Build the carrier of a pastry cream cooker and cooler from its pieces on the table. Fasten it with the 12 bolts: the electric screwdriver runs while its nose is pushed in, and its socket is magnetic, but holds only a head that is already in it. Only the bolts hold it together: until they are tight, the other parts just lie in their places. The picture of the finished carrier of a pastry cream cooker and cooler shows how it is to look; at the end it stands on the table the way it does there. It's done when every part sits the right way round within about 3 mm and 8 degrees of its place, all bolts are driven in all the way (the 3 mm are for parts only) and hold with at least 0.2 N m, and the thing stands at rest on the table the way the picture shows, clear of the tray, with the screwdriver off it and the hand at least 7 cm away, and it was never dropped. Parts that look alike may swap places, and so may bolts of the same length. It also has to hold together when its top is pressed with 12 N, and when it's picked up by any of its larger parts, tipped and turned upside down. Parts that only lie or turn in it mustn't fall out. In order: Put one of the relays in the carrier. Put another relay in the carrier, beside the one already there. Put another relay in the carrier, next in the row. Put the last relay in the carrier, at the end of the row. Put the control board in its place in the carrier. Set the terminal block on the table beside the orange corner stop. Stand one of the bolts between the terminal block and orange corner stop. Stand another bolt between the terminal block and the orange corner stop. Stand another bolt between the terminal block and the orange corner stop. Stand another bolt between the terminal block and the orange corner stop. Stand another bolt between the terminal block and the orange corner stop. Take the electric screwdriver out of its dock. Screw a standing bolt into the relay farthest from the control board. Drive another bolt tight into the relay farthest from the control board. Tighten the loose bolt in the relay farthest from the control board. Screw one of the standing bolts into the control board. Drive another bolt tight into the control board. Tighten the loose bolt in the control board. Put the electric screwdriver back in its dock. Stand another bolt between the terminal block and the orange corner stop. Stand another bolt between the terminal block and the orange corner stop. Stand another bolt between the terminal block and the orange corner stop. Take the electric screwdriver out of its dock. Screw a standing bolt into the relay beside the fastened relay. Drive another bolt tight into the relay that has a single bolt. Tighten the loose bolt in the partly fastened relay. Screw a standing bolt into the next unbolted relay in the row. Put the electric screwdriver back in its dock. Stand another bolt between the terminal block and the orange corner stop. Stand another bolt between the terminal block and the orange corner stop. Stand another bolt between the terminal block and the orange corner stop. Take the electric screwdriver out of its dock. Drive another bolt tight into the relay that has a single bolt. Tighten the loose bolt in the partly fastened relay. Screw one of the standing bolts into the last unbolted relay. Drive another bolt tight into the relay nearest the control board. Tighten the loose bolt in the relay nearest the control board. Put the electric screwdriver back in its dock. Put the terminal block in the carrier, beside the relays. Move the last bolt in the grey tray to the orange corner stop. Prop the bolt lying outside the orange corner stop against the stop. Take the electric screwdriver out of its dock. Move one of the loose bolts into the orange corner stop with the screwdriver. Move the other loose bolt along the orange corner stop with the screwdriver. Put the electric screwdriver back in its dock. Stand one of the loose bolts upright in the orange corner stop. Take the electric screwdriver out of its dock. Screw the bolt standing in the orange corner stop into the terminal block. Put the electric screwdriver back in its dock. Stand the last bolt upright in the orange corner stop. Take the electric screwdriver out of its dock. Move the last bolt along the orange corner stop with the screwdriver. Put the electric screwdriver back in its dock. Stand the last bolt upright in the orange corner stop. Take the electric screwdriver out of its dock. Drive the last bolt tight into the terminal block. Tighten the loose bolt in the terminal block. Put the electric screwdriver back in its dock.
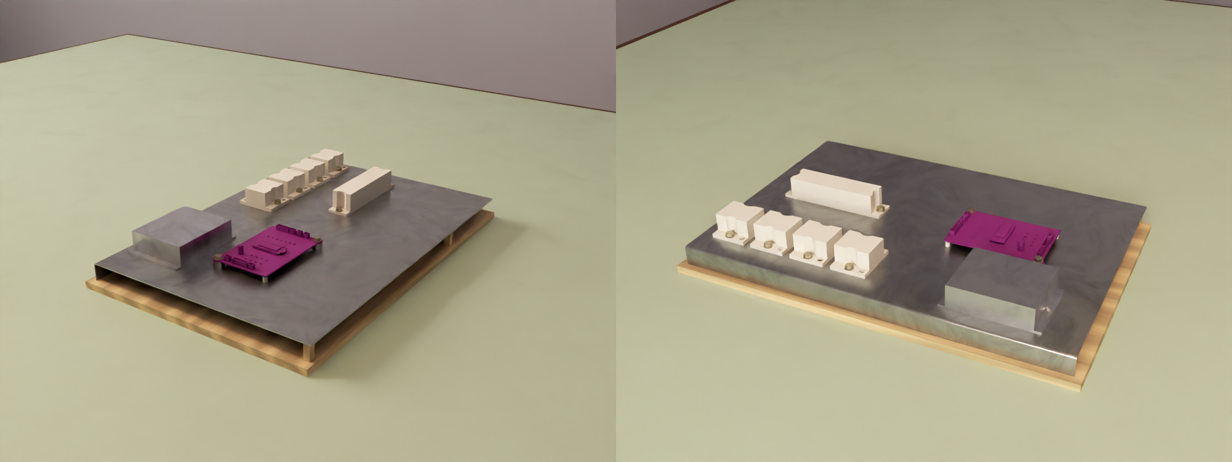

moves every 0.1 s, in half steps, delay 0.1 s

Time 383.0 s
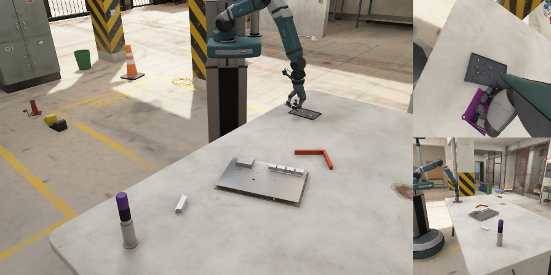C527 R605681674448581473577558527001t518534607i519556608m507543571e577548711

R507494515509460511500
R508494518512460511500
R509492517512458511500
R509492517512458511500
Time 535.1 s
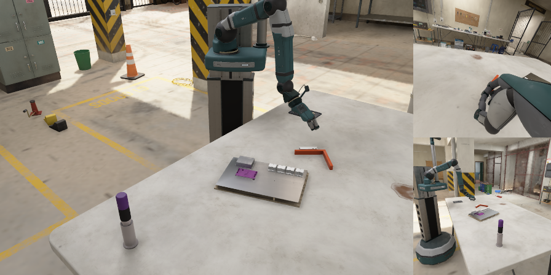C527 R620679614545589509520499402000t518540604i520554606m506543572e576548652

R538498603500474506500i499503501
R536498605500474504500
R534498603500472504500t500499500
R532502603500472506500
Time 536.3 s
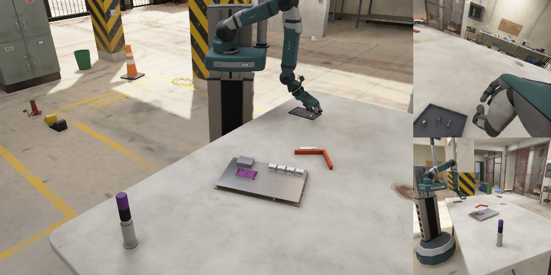C527 R631684659530593522559500419002t518535606i519559608m506543574e591548671

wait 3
B499500499
R498500498 B493500495
R495500492500502500500 B483500487
R489498485500504500500 B471501478
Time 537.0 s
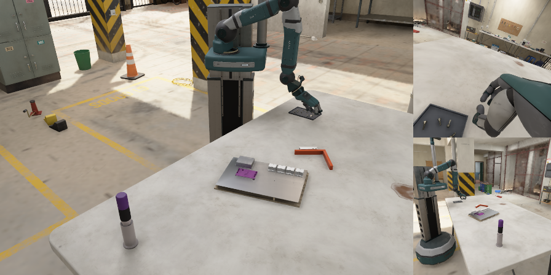C527 R631684660530593522558500418002t518535606i519559608m506543574e590548673

R483498479498506500500 B460501469
R479498477500508500500 B451502463
R480500480500508500500 B444502458
R482500482500506500500 B438502455
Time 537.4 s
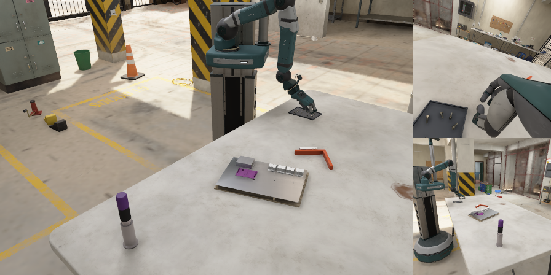C527 R624684663533593517545500411002t518535606i519559608m506543574e587548683

R485500489 B435503452
R489500491498502500500 B435503450
R493500493500502500500 B437503453
R500500498 B441503457
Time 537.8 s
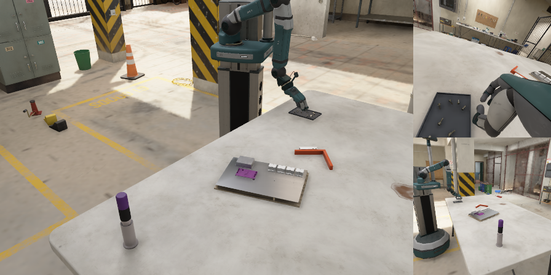C527 R619684673536593511531500405002t518535606i519559608m506543574e586548696

R507500503500498500500 B447502461
R512500506500496500500 B455502467
R517500508500496500500 B464501473
R520500511500494500500 B475501483
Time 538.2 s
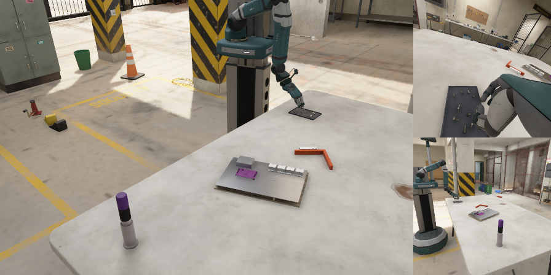C527 R620684685536593507520500402002t518535606i519559608m506543574e589548712

R523502514500494500500 B486501491
R526500515500494500500
R523500513500494500500
R516500512500496500500
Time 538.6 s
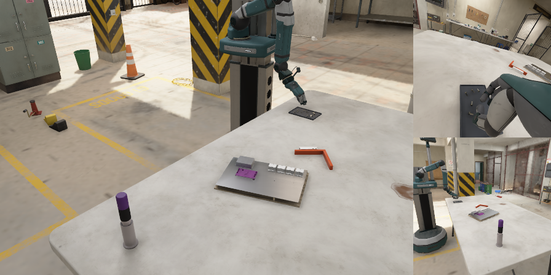C527 R626684692536593508521500402002t518535606i519559608m506543574e594548719

R509500508500498500500
hold
hold
hold
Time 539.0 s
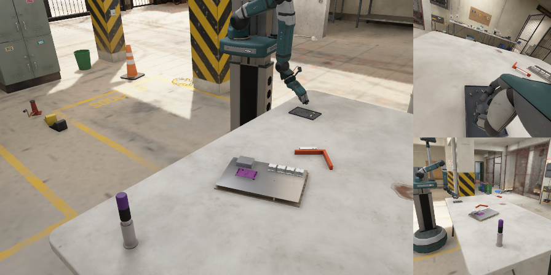C527 R627684693536593509523500403002t518535606i519559608m506543574e595548720

hold
R501500502
hold
R500500500 B500500500
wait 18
R494502500
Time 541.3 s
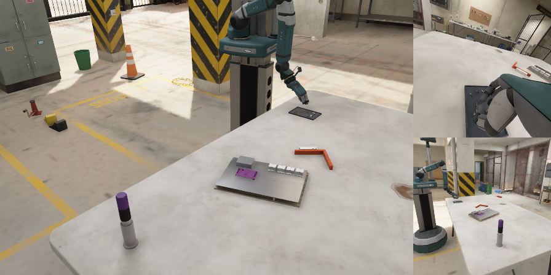C527 R627684693536593509523500403002t518535606i519559608m506543574e595548720

R482512502500504500500
R473522502
R475524502500504500500
R484520501
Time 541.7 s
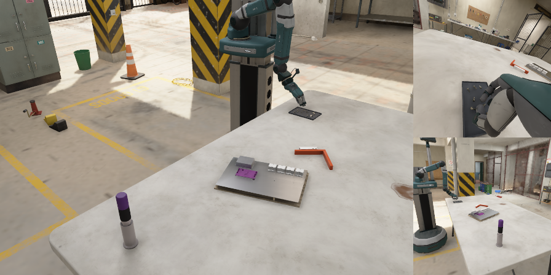C527 R623688693537593508520500402002t518535606i519559608m506543574e594552717

R492512501
hold
hold
hold
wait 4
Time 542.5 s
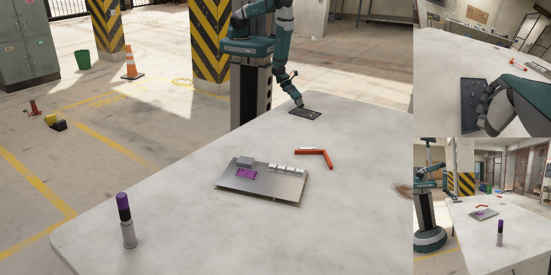C527 R622689693536593507520500402002t518535606i519559608m506543574e594553716

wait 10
R502500499
R511504496501504496500
R520508496501506491500
R518514496502506493500
R514518498503504495500
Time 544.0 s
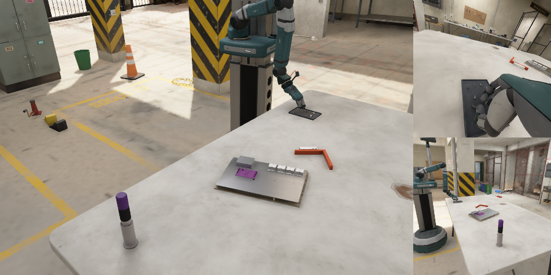C527 R625691692541591507517500401002t518535606i519559608m506543574e596556716

R508518499501502496500
R502518499
R500516500
R500514500
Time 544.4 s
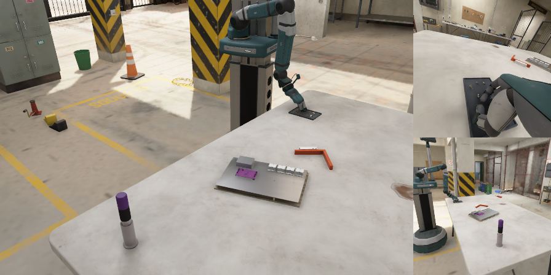C527 R626695692543590507516500401002t518535606i519559608m506543574e597561715

R500508500
hold
hold
Ri499500500
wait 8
Rt499500501
hold
hold
hold
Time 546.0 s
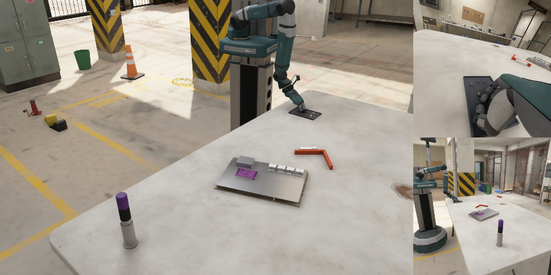C527 R626696692542590507516500401001t518535606i518559608m506543574e597561715

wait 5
Rt499499500
Ri500500501
Rt499504500i500495500
Rt500504500
R500502500i501495500
Rt500502500i500495500
Ri501496500
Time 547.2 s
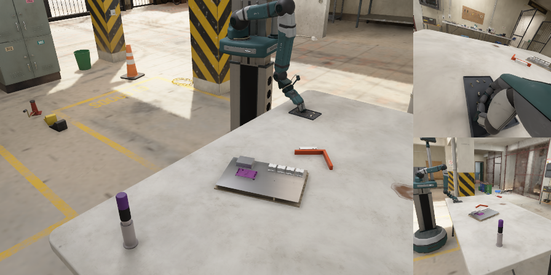C527 R626696692542590507516500401000t518539606i519554608m506543574e597561715

R500500500t500503500
R500498500t500504500
R500494500t500500499i500499499
R500488500t500501498i500497498m500501498
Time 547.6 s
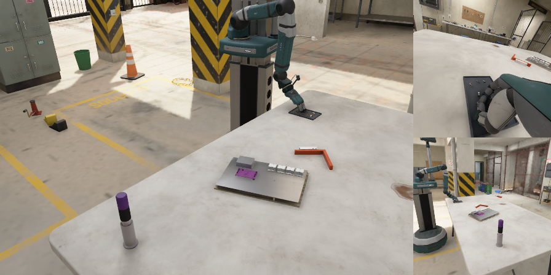C527 R626695692542590507516500401000t518540607i519553609m506543574e597561715

R500482500t500500498m500500497
R501480502t500502499m500500497
R501480502m500500497
R502482499
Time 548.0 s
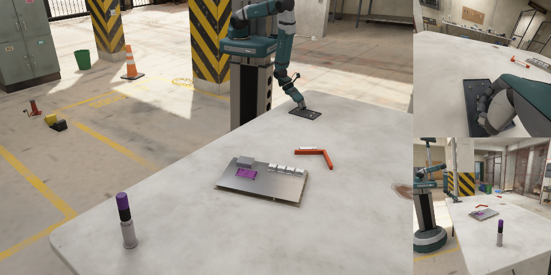C527 R626691692543590507516500401000t518539606i519552608m506543571e596557716

R500490500m500500498
hold
R500498500m500500499
hold
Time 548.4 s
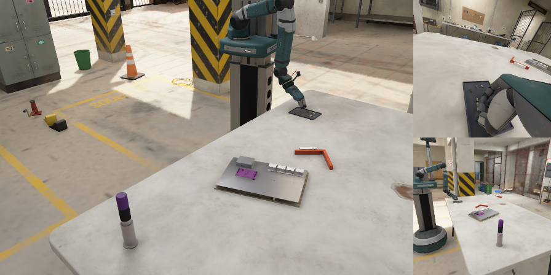C527 R626690692543590507516500401000t518539606i519552608m506543569e596556717

hold
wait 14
R498494492500502500500
R491476473499506498500
R483464453501512497500
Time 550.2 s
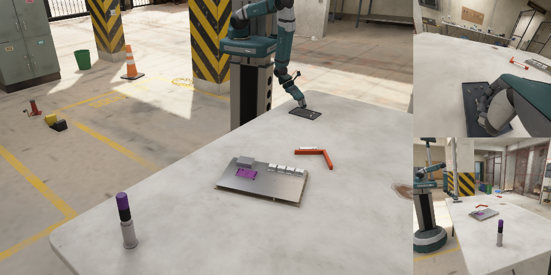C527 R626687690543590506514500401000t518539606i519552608m506544568e594553717

R472466433501518496500
R461474418501522496500
R453488412499524496500
R450496411499524496500
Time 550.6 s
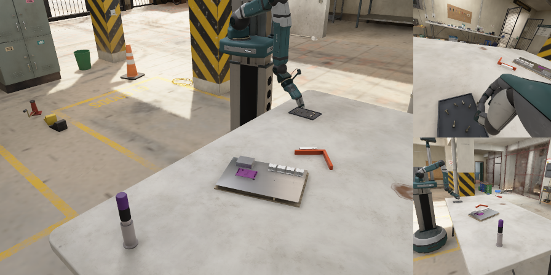C527 R620682675546589501501500400000t518539606i519552608m506544568e588549714

R449500409499522496500
R449498409499522496500
R450496411499520496500
R449494414499520496500
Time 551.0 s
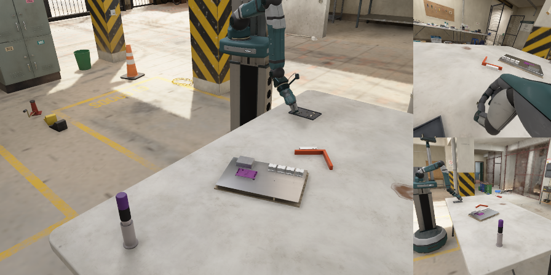C527 R609681654549587492482500402000t518539606i519552608m506544568e577552707

R446494423499518496500
R447494435499516498500
R457494453497512499500
R470494472497508499500
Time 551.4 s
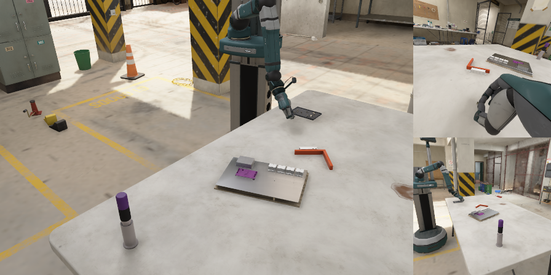C527 R600680640549586486472501404000t518539606i519552608m506544568e571553704

R485496486
hold
R498500501
hold
hold
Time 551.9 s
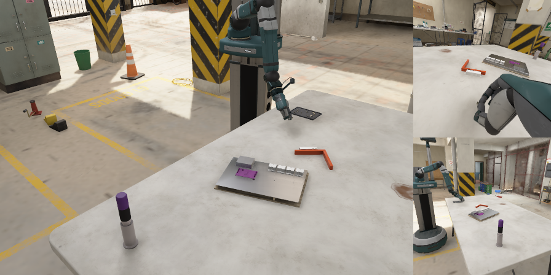C527 R597680638549586484469500405000t518539606i519552608m506544568e568554703

hold
Rt501503499
B503500502
R507500502500498500500 B512500509
R521500506500496500500 B526500520
R535502510502494499500 B539501531
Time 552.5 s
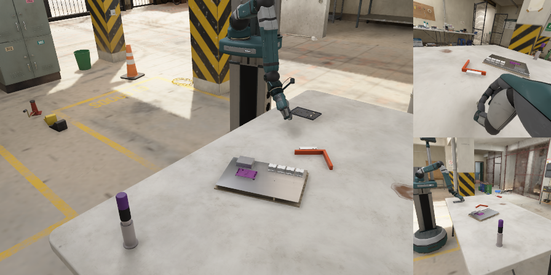C527 R599680636550586485472500404000t518539606i519552608m506544568e569554699

R541502513502492499500 B549502540
R540500516500492500500 B556502544
R530500514500494500500 B560502545
R516502509500496500500 B559502546
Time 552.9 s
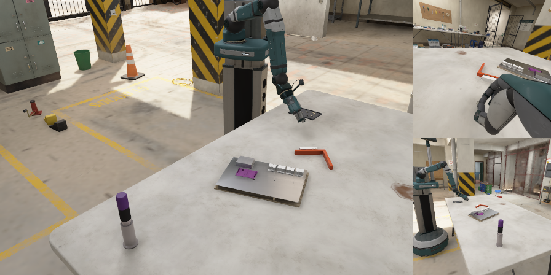C527 R613680629551586494487500401000t518539606i519552608m506544568e572554688

R509500505 B554502543
R500498500 B545502536
R485498489500504500500 B533501526
R471498480500508500500 B520501514
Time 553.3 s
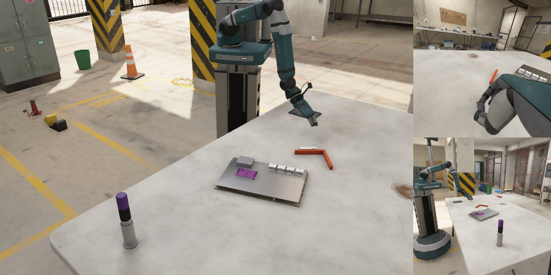C527 R624680618552586502503500400000t518539606i519552608m506544568e574554669

R463498476500508500500 B510500504
R463498477498508500500 B513500500
R469500483498506500500 B527500499
R479504485500504500500 B542500500
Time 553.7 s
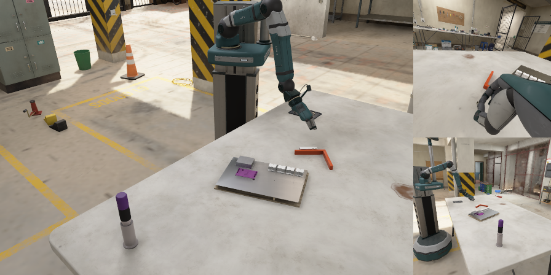C527 R616679608552586499498500400000t518539606i519552608m506544568e569554660

R490504488 B549500499
B548500500
B539500500
B525500500
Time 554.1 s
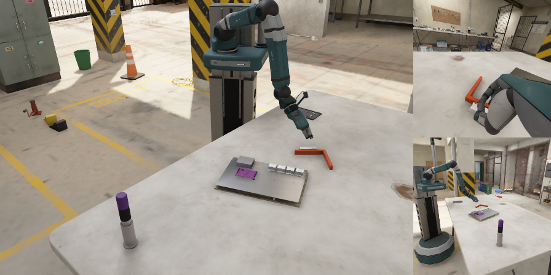C527 R608680587552586498497500400000t518539606i519552608m506544568e562554640

hold
hold
hold
hold
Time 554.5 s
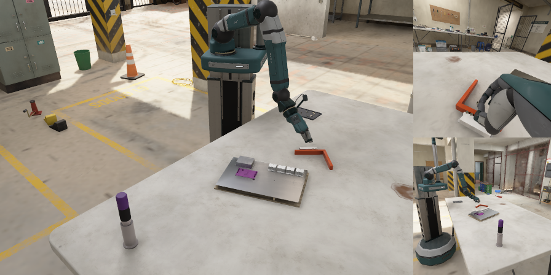C527 R607680583552586498497500400000t518539606i519552608m506544568e562554638

hold
hold
hold
hold
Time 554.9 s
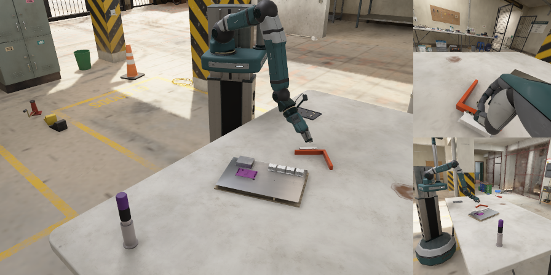C527 R607680583552586498497500400000t518539606i519552608m506544568e562554638

hold
hold
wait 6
Rt500503498
hold
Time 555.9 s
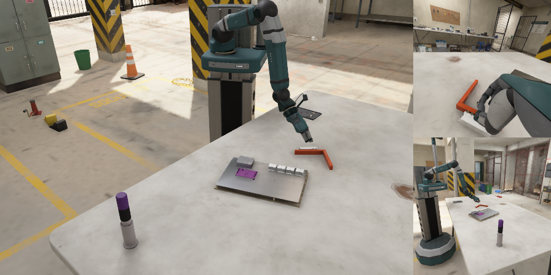C527 R607680583552586498497500400000t518539606i519552608m506544568e562554638

hold
hold
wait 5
R498504500
R496520500
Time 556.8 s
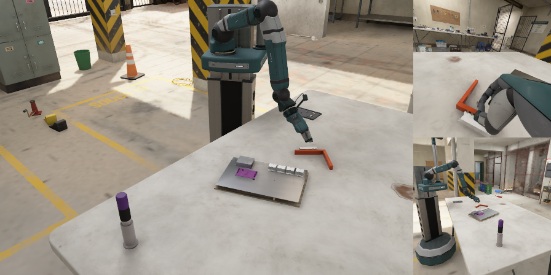C527 R607680583552586498497500400000t518539606i519552608m506544568e562554638

R496534500502502498500
R496540500
R496538500
R498530500
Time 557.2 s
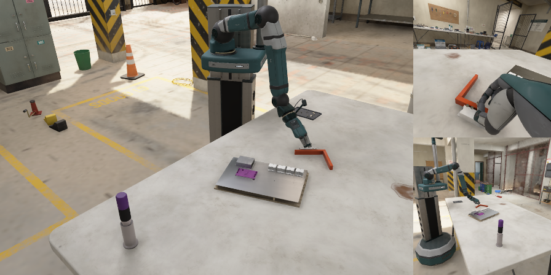C527 R606688583552585498496501400000t518539606i519552608m506544568e563561636

R498520498500500500500
R498510500
hold
hold
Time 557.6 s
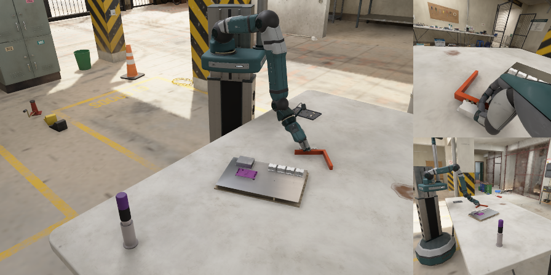C527 R606691583552585498496501400000t518539606i519552608m506544568e563564635

hold
hold
hold
hold
hold
Ri500498499
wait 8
R498500498
R498502496
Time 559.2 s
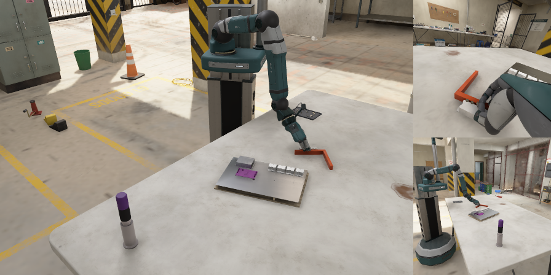C527 R606691583552585498496501400000t518539606i519552608m506544568e563563635

hold
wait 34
R500498502
hold
R498500502
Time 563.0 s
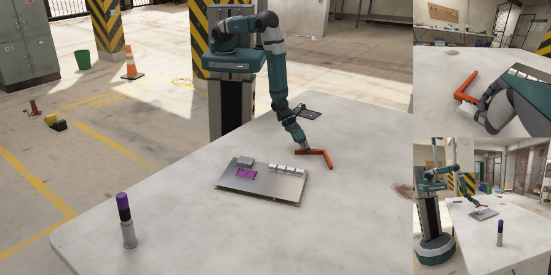C527 R606691583552586498495501400000t518539606i519552608m506544568e563564635

hold
hold
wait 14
Rt500501499i500499499
Rt500499500i500499500
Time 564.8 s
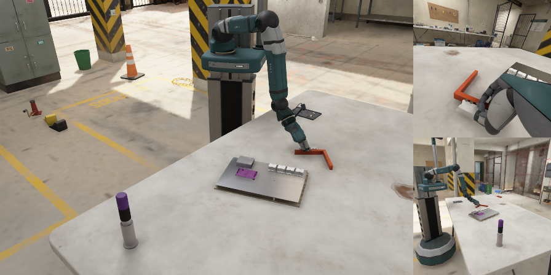C527 R606691583552586498495501400000t518539606i519552608m506544568e563564635

Rt500498500i500502500
Rt500497500i499504500
Ri499505500
Rt500499500m500500502
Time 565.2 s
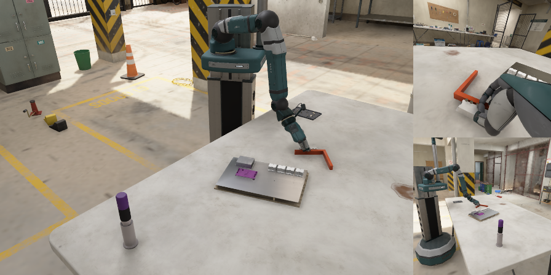C527 R606691583552586498495501400000t518537606i519555608m506544568e563564635

Rt500501500m500499503
Rt500501500i500501500m500499504
Rm500500502
Rm500500502
Rm500501502
